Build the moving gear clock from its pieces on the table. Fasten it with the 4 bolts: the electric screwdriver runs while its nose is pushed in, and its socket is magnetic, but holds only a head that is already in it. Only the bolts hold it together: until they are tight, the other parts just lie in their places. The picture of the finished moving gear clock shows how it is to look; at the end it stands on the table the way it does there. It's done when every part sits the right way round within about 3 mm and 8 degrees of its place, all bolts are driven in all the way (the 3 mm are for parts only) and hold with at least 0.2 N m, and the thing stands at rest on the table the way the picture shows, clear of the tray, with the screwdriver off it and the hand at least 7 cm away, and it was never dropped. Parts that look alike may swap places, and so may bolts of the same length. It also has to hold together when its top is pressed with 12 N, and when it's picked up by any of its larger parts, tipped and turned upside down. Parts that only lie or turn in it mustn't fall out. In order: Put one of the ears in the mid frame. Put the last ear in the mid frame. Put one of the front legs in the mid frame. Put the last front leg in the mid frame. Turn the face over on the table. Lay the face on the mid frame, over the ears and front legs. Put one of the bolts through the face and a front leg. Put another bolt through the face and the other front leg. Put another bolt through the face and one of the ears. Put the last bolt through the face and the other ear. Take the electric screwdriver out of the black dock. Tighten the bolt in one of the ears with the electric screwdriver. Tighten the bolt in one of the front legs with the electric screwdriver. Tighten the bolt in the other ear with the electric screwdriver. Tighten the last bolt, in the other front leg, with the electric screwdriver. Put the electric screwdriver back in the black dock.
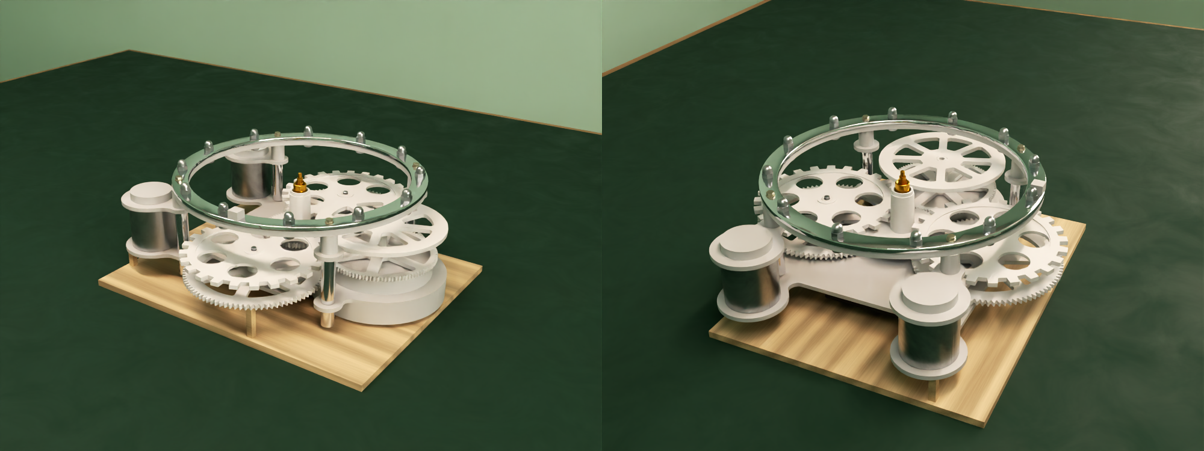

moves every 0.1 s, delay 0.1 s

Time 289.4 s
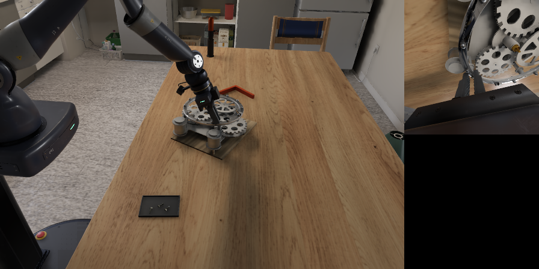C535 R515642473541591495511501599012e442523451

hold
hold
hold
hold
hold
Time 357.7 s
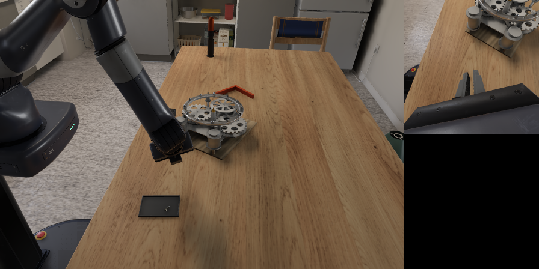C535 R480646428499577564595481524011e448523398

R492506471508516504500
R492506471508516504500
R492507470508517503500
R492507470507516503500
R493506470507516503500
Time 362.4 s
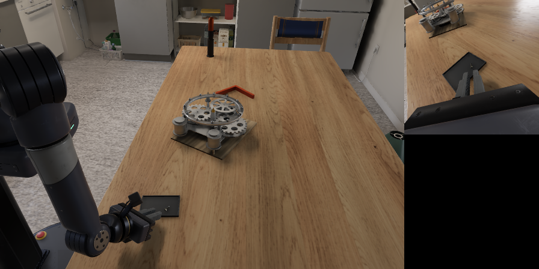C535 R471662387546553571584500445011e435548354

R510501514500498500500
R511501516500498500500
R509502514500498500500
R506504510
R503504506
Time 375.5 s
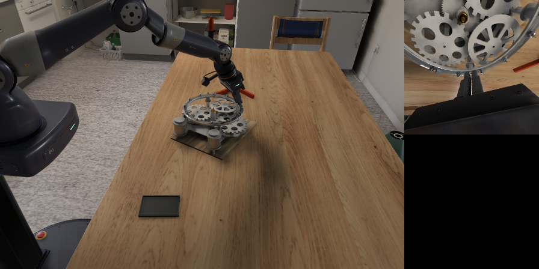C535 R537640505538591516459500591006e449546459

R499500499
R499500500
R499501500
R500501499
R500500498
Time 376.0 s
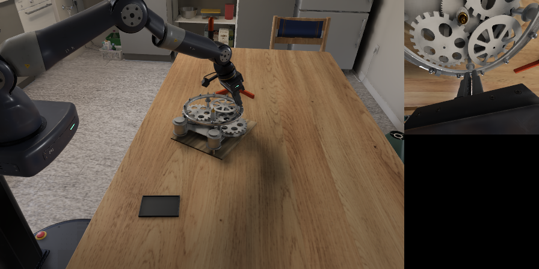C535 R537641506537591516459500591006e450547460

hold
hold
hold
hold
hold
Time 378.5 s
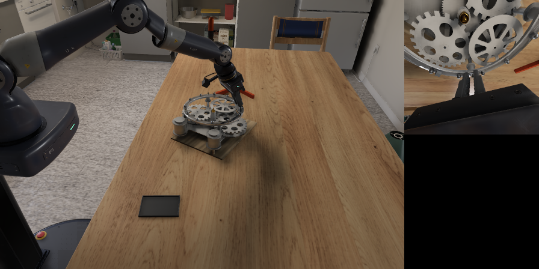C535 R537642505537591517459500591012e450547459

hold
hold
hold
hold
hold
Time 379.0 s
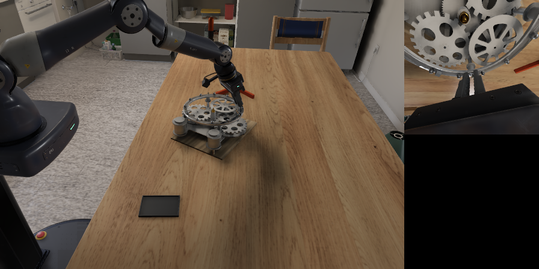C535 R537642505537591517459500591012e450547459

hold
hold
hold
hold
hold
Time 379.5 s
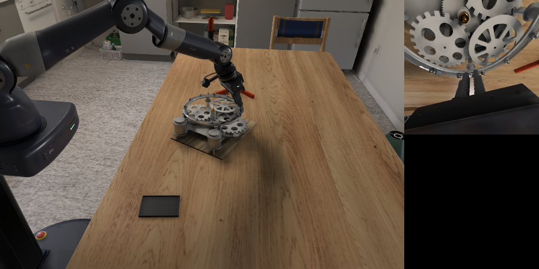C535 R537642505537591517459500591012e450547459

hold
hold
hold
hold
hold
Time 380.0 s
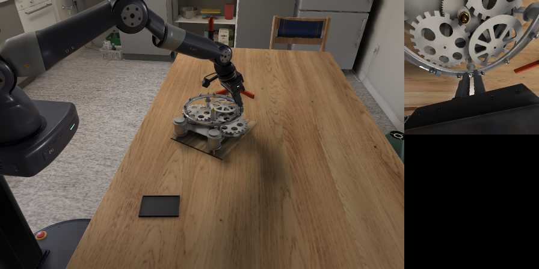C535 R537642505537591517459500591012e450547459

hold
hold
hold
hold
hold
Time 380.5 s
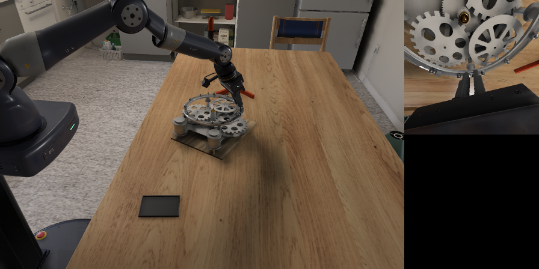C535 R537642505537591517459500591012e450547459

hold
hold
hold
hold
hold
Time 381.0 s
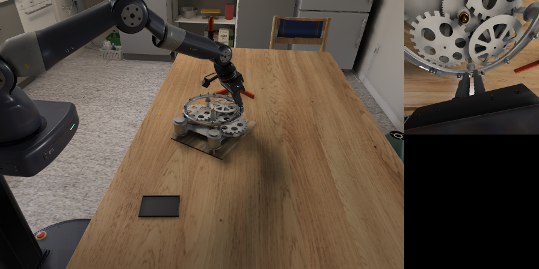C535 R537642505537591517459500591012e450547459

hold
hold
hold
hold
hold
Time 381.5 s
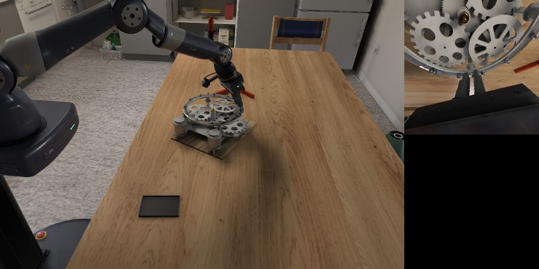C535 R537642505537591517459500591012e450547459

hold
hold
hold
hold
hold
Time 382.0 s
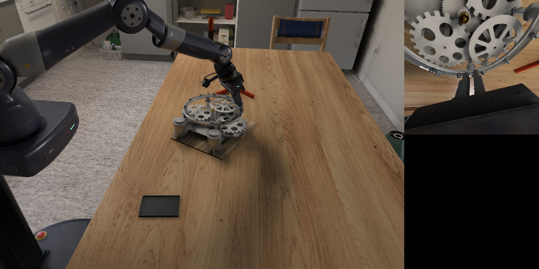C535 R537642505537591517459500591012e450547459

hold
hold
hold
hold
hold
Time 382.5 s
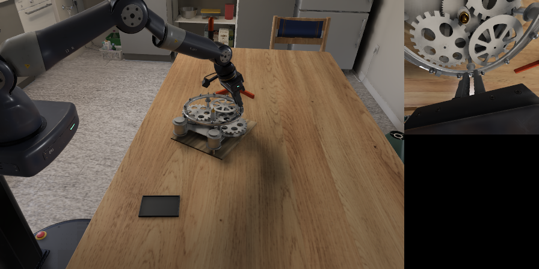C535 R537642505537591517459500591012e450547459

hold
hold
hold
hold
hold
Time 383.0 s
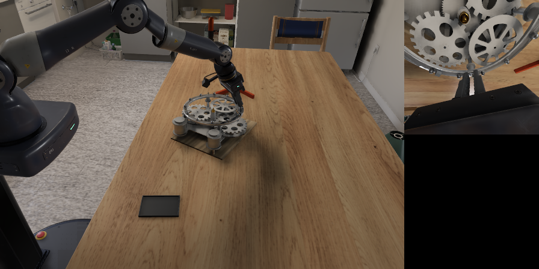C535 R537642505537591517459500591012e450547459

hold
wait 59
R499496499
R499487499
R499478499
R499472499
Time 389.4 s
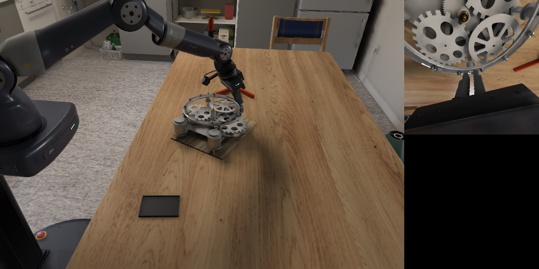C535 R537638505537591517459500591012e449545459

R498472499
R499478499
R499485500
hold
R499497499
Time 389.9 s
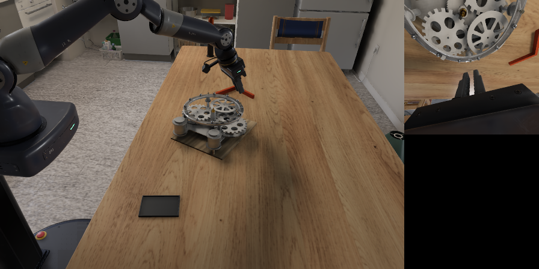C535 R537627505537591517459500591012e447538458

hold
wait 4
B501503500
B502509500
B503516500
B505523500
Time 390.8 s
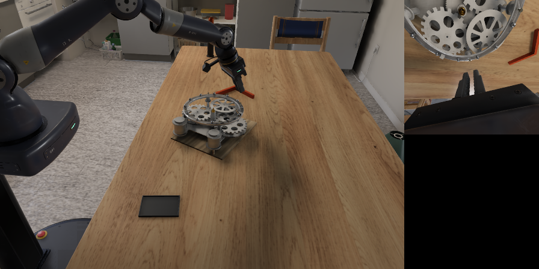C535 R538627506537591517459500591012e448538459

B506529500
B508535500
B509541499
B510546499
B511550500
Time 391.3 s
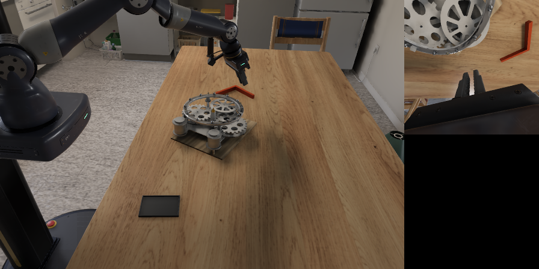C535 R543627523537591517459500591012e453538476

B512555500
B513560499
B513563499
B514565500
B515567500
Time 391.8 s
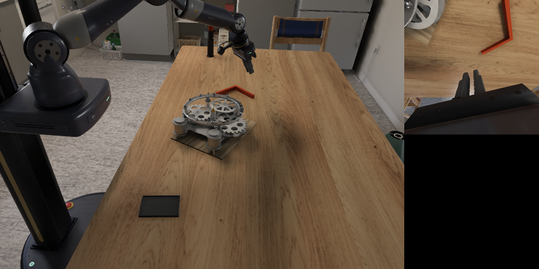C535 R553627553537591516459500591012e463538506

B515569500
B515569499
B515571499
B515570500
B515568500
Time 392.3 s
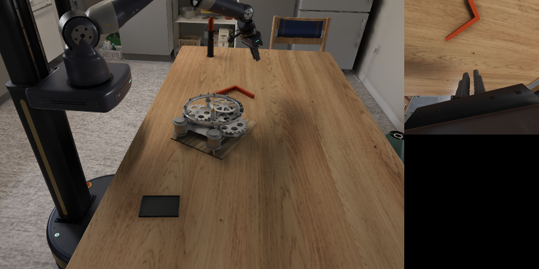C535 R565627590537591516460500591012e475538543

B515567499
B514564499
B512560500
B512558500
R499499500 B512554500
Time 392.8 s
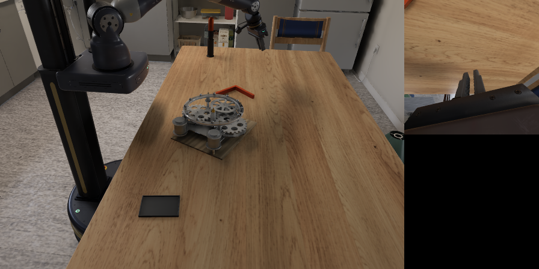C535 R577627624537591516460500592012e486538577

B511550500
B509543499
B508537499
B507531500
B506526500
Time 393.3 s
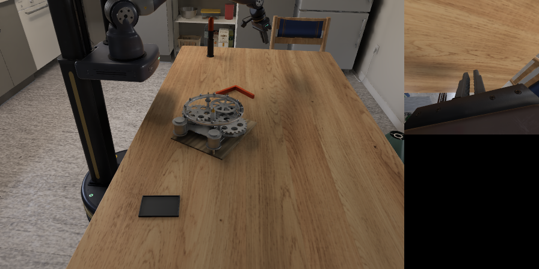C535 R585627649538591516460500592012e494538603

B504519500
B502512500
hold
hold
hold
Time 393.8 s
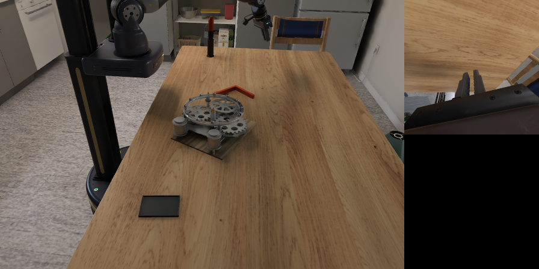C535 R588627658538591516460500592012e497538611

hold
hold
hold
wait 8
R497498500500500500540
R489495506499498501540
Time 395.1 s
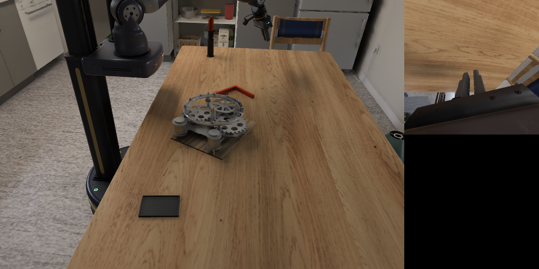C535 R588627658537591516460500592012e497538611

R480490514499496503538
R470487520498494504500
R463484524497493505500
R459483525496492506500
R458481525496492506500
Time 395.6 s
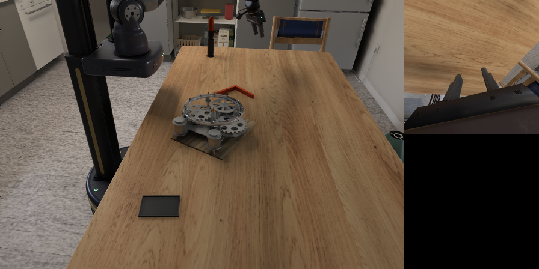C535 R575622666531594516452501588052e492532615

R458481525497492506500
R458481526497492506500
R458481527496492506500
R458481527496491506500
R459482527496491506500
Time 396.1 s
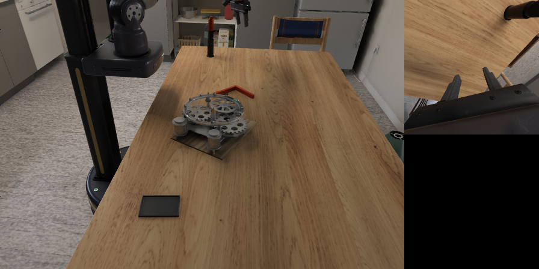C535 R553612680519597513439501580054e482524622

R459482527496492505500
R458482527495492505500
R458482526495491505500
R457482526495491506500
R459483524496492505500
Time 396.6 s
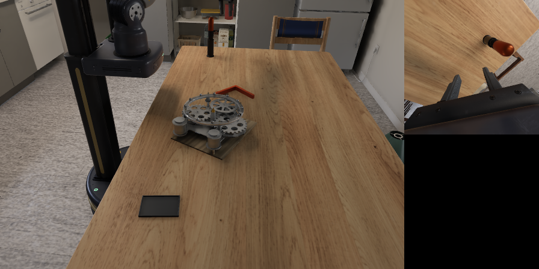C535 R530603695508600506427502568054e472522629

R464488523496493504500
R471495520496494504500
R483506512498496503500
R492512503
R497509499
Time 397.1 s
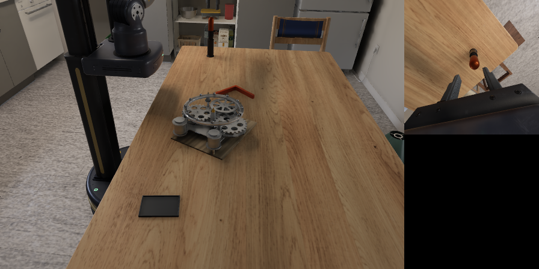C535 R513599707500600499419501559054e466526637

hold
hold
hold
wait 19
R499502499
R498511500
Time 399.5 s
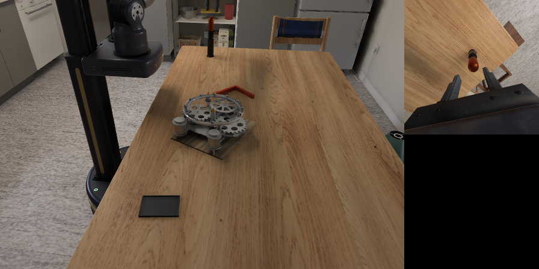C535 R513602707500600499419500559054e466526637

R497520501
R497527501
R498532500
R498534500
R498535500
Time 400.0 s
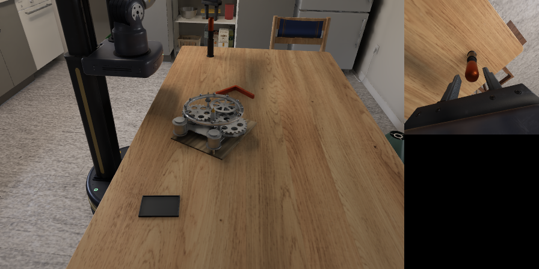C535 R512616707500600499419500559054e467530639

R498530500
R498523499
R499511499
hold
hold
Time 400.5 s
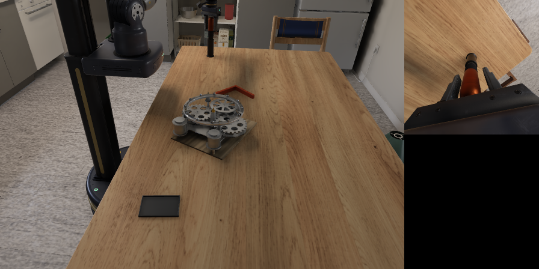C535 R511628707500600499419500559054e468536642

R500499499500500500460
R499499499500500500460
R499499499500500500460
R499499499500500500460
R499499499500500500466
hold
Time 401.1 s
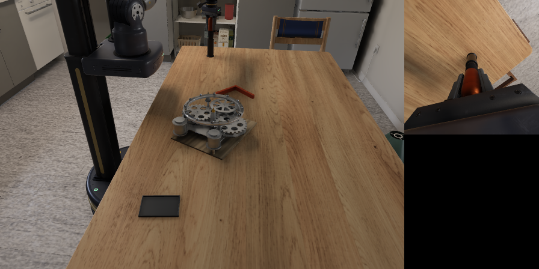C535 R512628707500600499419500559033e468537642

hold
hold
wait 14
R499494499
R499482499
R500468499
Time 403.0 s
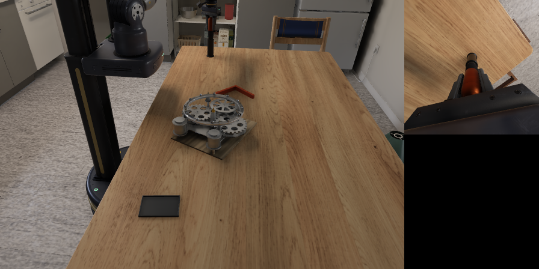C535 R511627707500600499419501559033e468536642

R501458499
R500455500
R499454500
R499458496
R499464489
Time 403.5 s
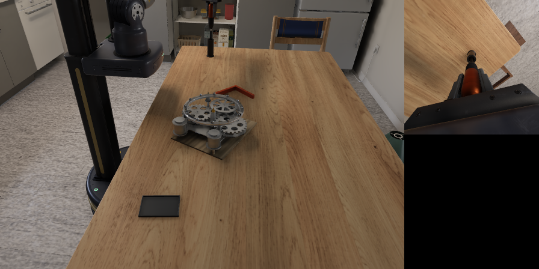C535 R512606708500600499419500559033e466528638

R498473477
R498486462
R498495450
R498498447
R498497446
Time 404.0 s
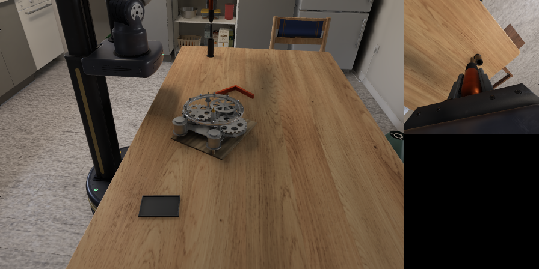C535 R511596692500600500419500559033e463512627

R497496447
R496496446
R496496448
R496497449
R496499449
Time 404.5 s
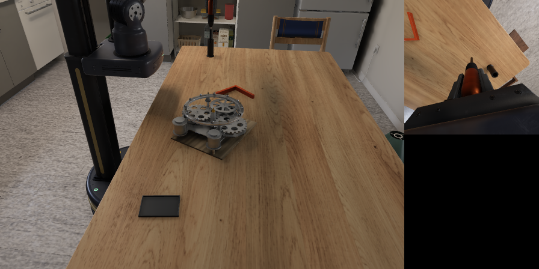C535 R510595664500600500419500559033e459497609

R496500450
R497499450
R498498450
R497498450
R496498449
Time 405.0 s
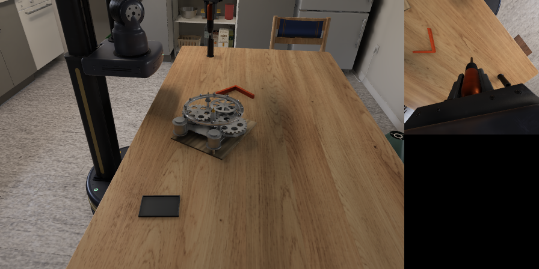C535 R509595637499600500419500559033e453489594

R497498450
R498499448
R499498447
R499498447
R499498446
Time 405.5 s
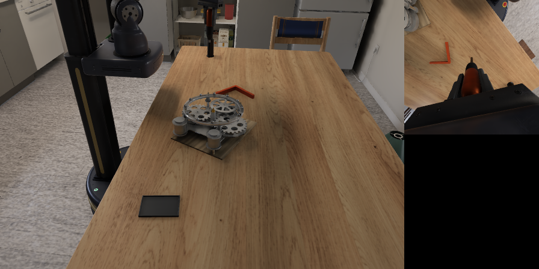C535 R509595609499600500419499559033e448484582

R499498446
R498499447
R497499449
R498498450
R498498450
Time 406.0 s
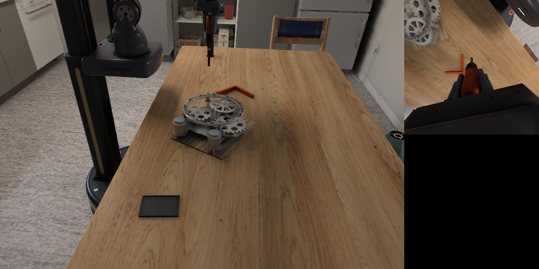C535 R508595580499600500419499559033e443483573

R497498448
R497499450
R498498450
R499498457
R499498469
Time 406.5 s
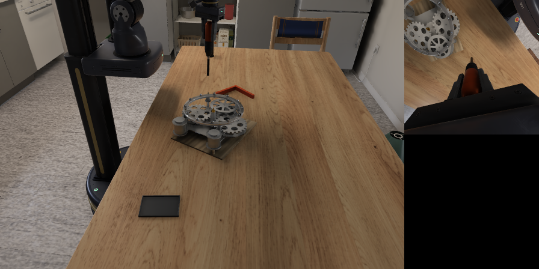C535 R507595553499600500419499559033e443483566

R499498480
R500498491
hold
hold
hold
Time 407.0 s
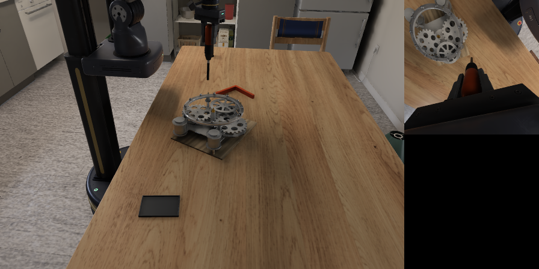C535 R507595544499600500419499559033e445483564

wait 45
R499499499
R499499492
R499499483
R500499473
R500500466
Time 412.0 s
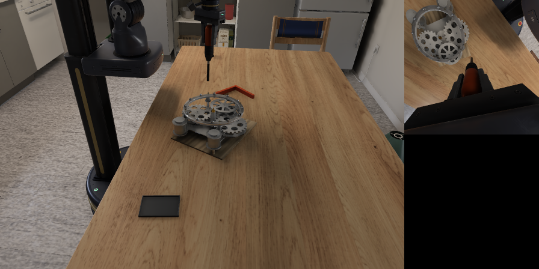C535 R507595540499600500419499559033e445483563

R499502469
R499505477
R499509487
R499510495
R499507499
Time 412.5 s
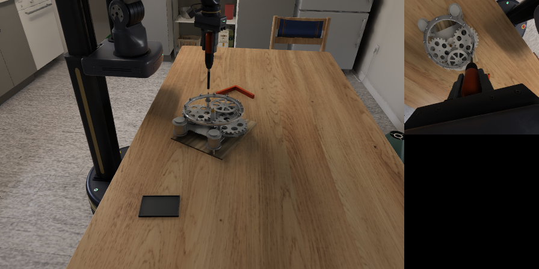C535 R507597526499600500419499559033e450485557

hold
hold
hold
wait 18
R499501500
R499503500
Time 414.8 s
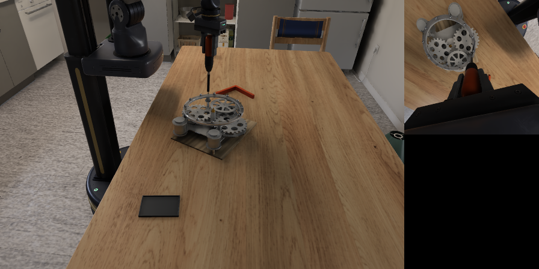C535 R507600526499600500419499559033e451486556

R499504500
R499504500
R499505500
R499505500
hold
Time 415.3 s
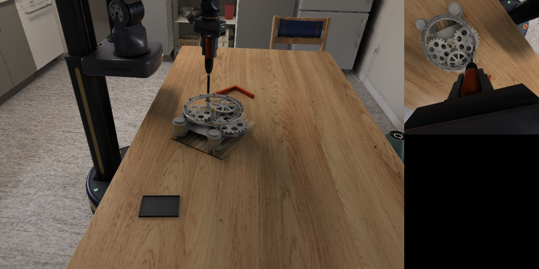C535 R507601526499600500419499559033e452486555

R499503500
hold
R500504500
hold
hold
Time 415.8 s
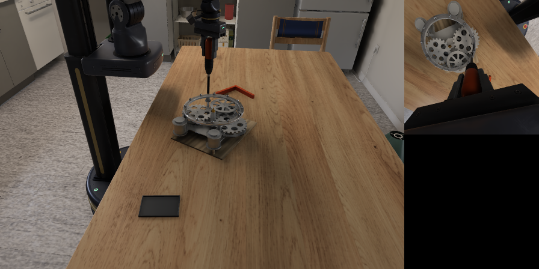C535 R507602526499600500419499559033e453487555

R500503500
R500504500
hold
R499504500
hold
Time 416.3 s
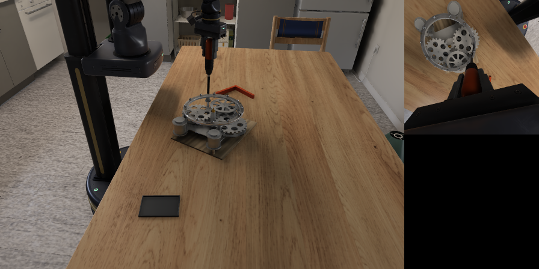C535 R507603526498600500419499559033e453487555

hold
hold
R500504500
hold
hold
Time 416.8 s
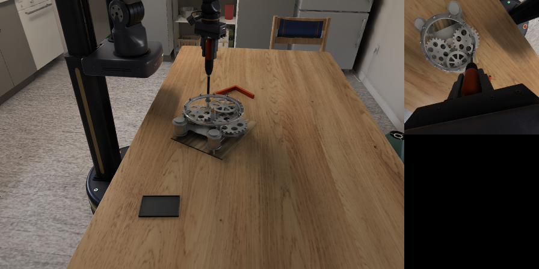C535 R507603526499600500419499559033e453487555

R499504500
hold
R499505500
hold
R500504500
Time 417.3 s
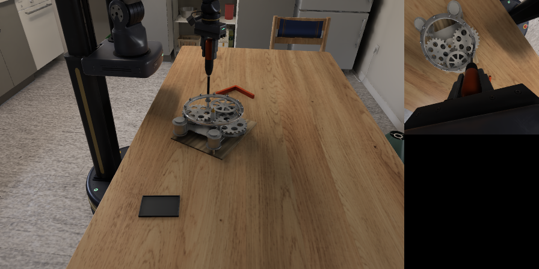C535 R507603526499600500419499559033e453487555

hold
hold
R499504500
hold
hold
